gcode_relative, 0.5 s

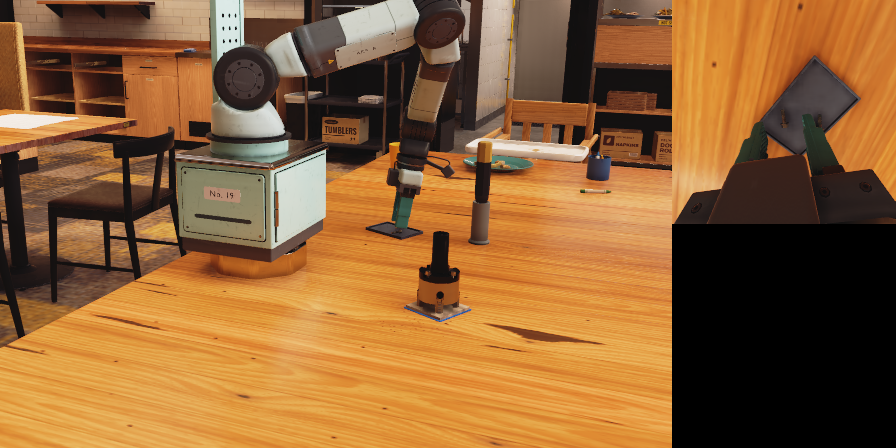R 200 319 38, -14 -7 -99, -44 90 0, 43. Camera 705 -1314 498, -36 89 -27, 92 38 1

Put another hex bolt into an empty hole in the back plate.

G91 G1 X-3.0 Y-2.0 Z-2.4 A-6.0 B11.6 C-1.6 S22.5
